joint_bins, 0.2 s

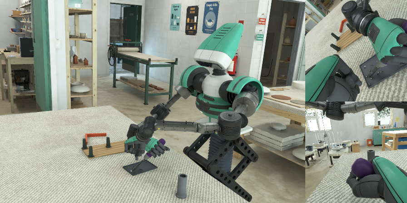R joints 46 17 -49 74 111 -75 -39, 405 80 80, -64 45 -62, 26 89 37, 0, tips 35 62 104, 20 35 72, 5 36 69, -9 32 63, -22 31 60. L joints 81 35 -79 74 105 -61 -51, 576 85 94, 0 1 -100, -16 99 1, 0, tips 21 -44 81, 17 -48 124, 6 -43 74, -10 -40 66, -22 -39 60. Torso joints 229. Base. Camera 1114 1171 686, -47 -84 -25, -88 48 5

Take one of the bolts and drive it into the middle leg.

129 126 128 122 128 127 126 0 128 128 128 128 128 128 128 128 128 128 128 128 128 128 128 128 128 128 128 128 128 128 0 128 128 128 128 128 128 128 128 128 128 128 128 128 128 128 128 128 128 128
